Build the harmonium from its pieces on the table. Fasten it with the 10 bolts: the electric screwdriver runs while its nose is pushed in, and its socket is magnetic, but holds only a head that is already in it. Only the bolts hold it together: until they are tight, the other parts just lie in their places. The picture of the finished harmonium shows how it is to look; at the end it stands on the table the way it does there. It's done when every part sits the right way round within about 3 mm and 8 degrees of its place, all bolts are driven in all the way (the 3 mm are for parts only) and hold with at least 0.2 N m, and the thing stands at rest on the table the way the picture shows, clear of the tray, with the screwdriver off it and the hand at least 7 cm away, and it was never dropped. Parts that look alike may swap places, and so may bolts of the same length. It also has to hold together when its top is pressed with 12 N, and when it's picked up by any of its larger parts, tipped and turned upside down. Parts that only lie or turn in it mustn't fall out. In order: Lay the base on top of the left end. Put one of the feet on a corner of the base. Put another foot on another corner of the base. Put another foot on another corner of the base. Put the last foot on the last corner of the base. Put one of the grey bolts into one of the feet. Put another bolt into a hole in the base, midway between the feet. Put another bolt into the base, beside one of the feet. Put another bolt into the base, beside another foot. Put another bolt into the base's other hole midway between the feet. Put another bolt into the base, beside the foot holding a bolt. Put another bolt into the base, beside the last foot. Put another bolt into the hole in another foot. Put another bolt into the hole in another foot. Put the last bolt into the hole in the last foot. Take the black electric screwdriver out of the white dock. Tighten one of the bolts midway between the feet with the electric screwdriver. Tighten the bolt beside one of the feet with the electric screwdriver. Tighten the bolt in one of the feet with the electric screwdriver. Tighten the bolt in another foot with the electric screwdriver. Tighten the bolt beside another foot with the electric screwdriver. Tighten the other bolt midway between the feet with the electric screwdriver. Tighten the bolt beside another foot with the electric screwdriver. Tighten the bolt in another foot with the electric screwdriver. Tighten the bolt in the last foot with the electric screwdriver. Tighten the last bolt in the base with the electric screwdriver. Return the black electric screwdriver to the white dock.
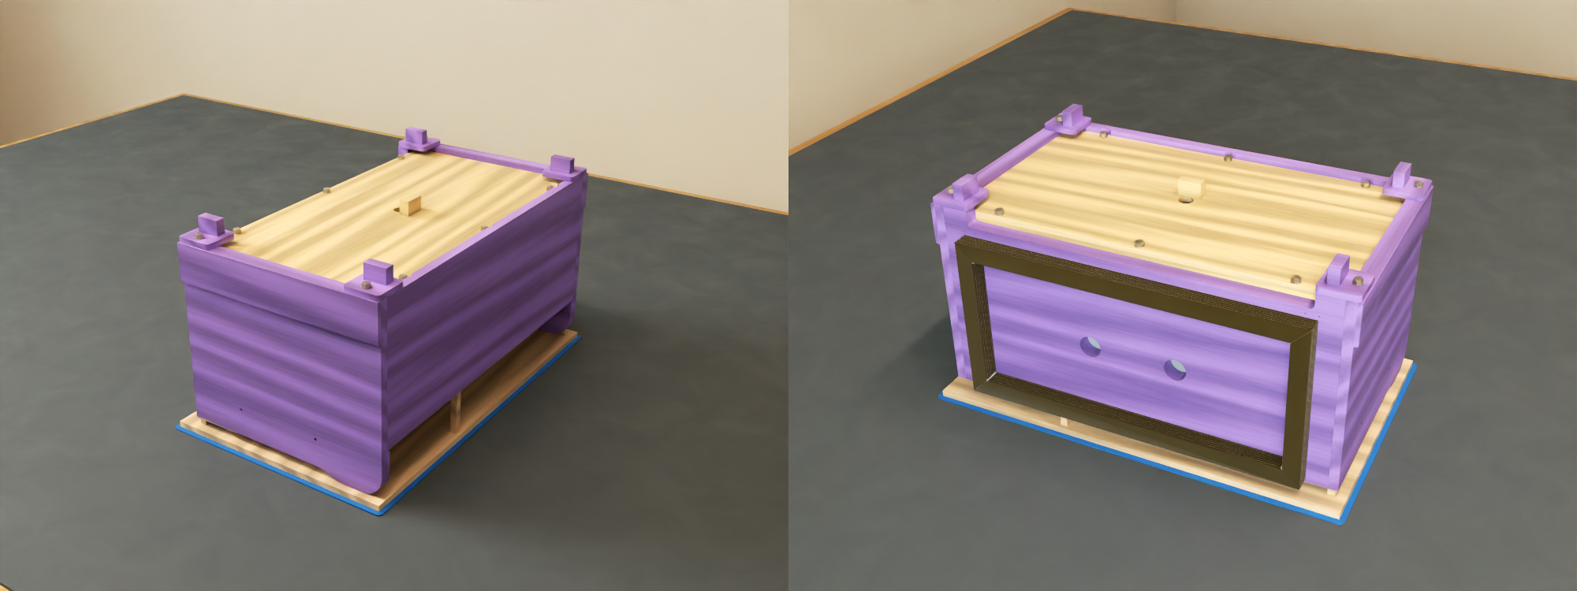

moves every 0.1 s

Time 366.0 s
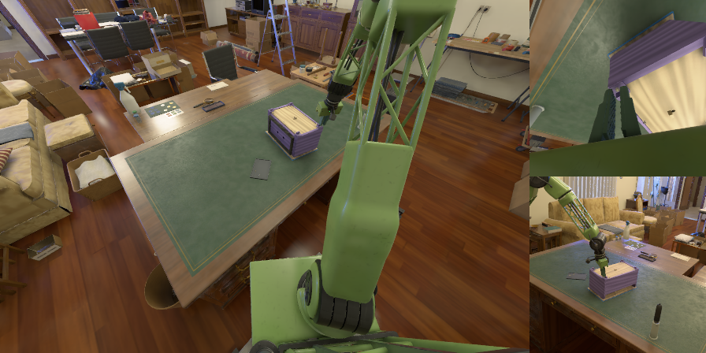C550 R581642459499598517402503479010e567498366 E495550

R484482490493501500500
R472481483488502499504
R463486478484502498500
R459492476482503498500
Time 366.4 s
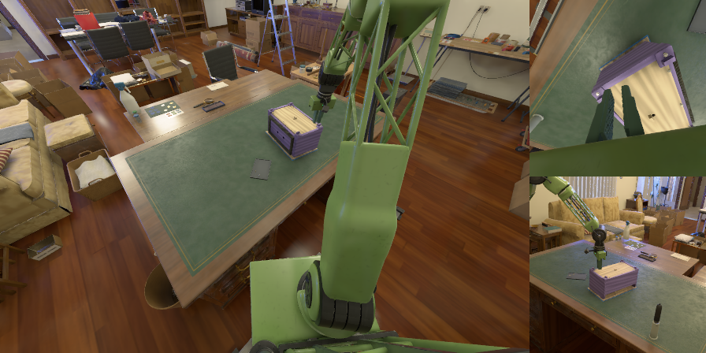C550 R568635452501600499402501481014e560495363 E495550

R457499475481503498500
R456502474481503498500
R456505475481503498500
R457507476481503499500
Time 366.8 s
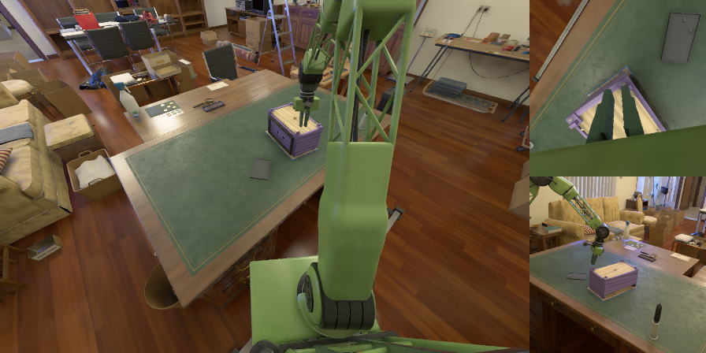C550 R550637441504596473401500486014e549498367 E495550

R457510476481503499500
R456512475481503498500
R455513475481502498500
R456515475481502499500
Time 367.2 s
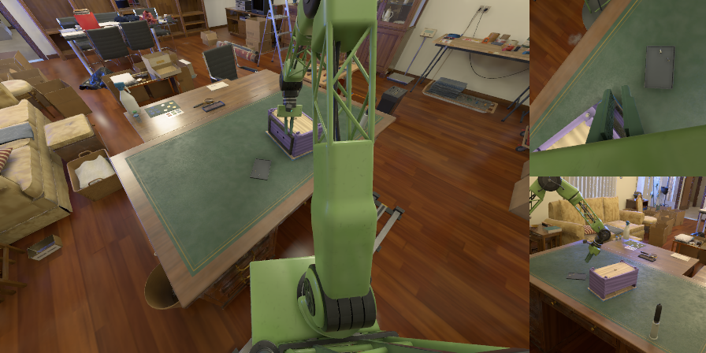C550 R532642430506585448401500490014e537505376 E495550

R457518475481503499500
R457521475481503498500
R459524476482503498500
R461527477483503499500
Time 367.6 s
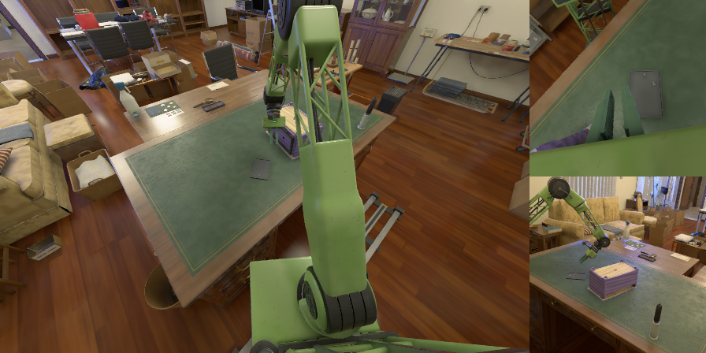C550 R514651419506568427400502494014e525517387 E495550

R464530479484503499500
R466534482485503499500
R471538485488502499500
R478540487490502499500
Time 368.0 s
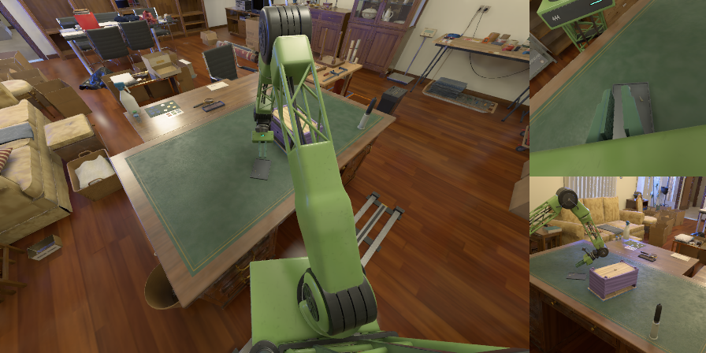C550 R501667411505553415400503496014e514533398 E495550

R485537491493502500500
R491531495496501500500
R496521497
R498516499
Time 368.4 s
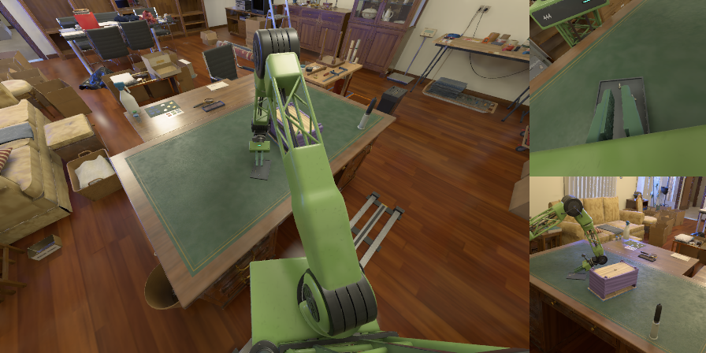C550 R497678409504547412400503497014e509546406 E495550

R500511499
R499509500500500500500
hold
R500501500
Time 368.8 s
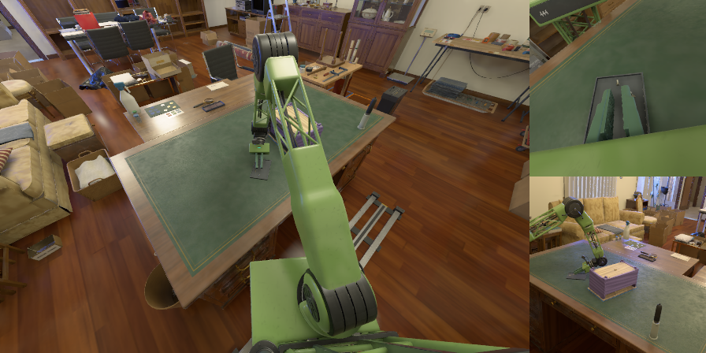C550 R497682409504547412400503497014e508549407 E495550

hold
hold
hold
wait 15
R500500497
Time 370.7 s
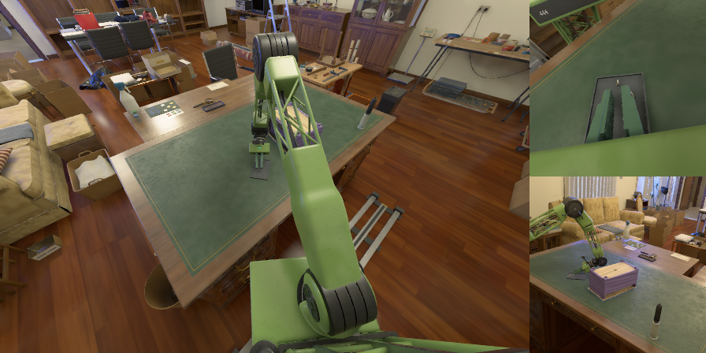C550 R497682408504548412400503497014e508548407 E495550

R500501491
R500503485
R500505482
R500506484
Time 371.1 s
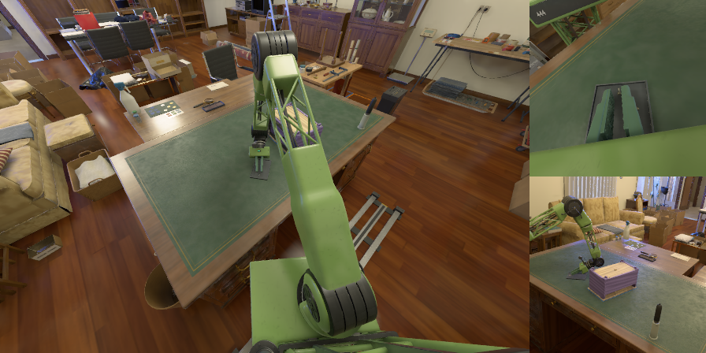C550 R497683403504548412400503497014e508547406 E495550

R500506488
R500506492
R500505496
R499504499
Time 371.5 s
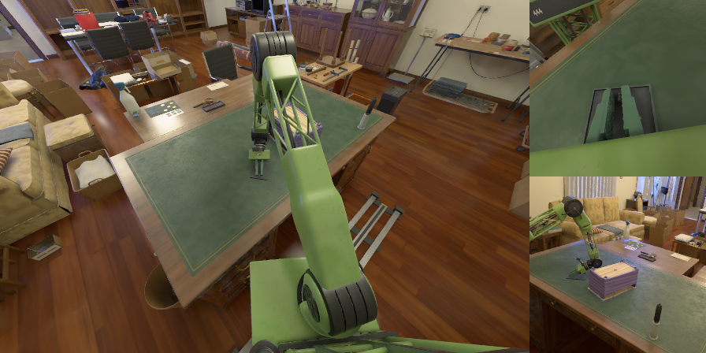C550 R497685399504547412400503497014e507548406 E495550

hold
hold
R500500500500500500486
hold
hold
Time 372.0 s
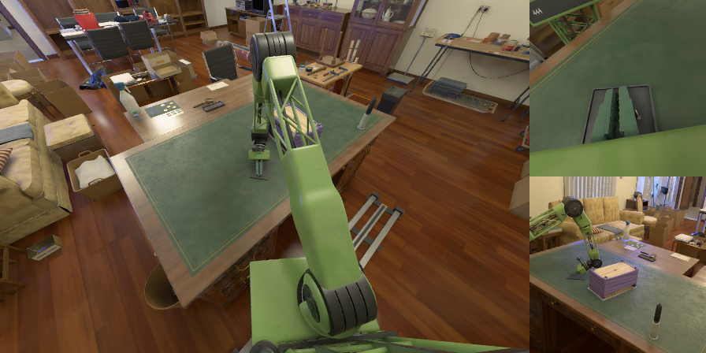C550 R497686399504547412400503497008e507548406 E495550

hold
hold
hold
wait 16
R500499500
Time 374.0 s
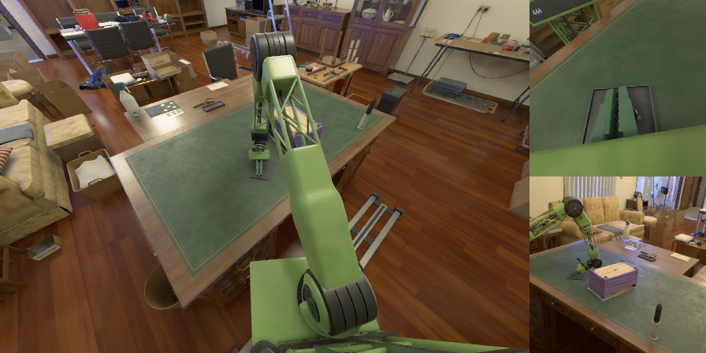C550 R497685399504547412400503497006e507548406 E495550

R500495500
R500489500
R500483501500501500500
R501477504500502499500
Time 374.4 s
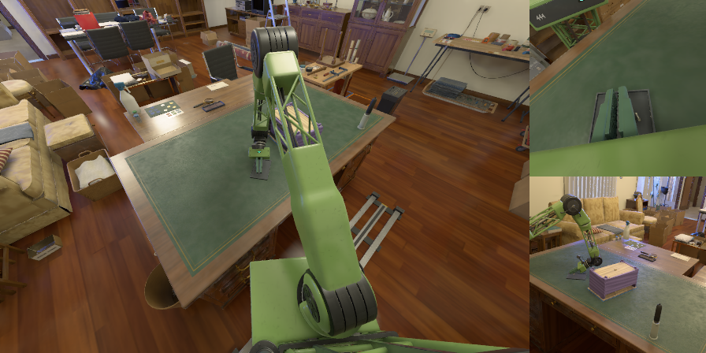C550 R497680399503548412400503498006e507544404 E495550

R502467510501506496500
R502460518503510493500
R503460527504515490500
R504465534505519487500
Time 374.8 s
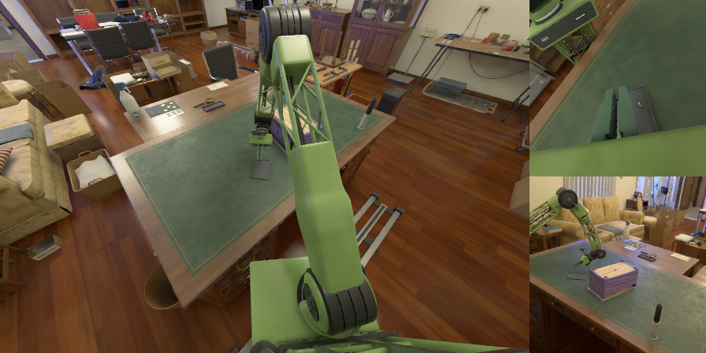C550 R498663408494552415403515516006e514533398 E495550

R505468540506522485500
R505472543507524484500
R505477545508525484500
R506480546508525484500
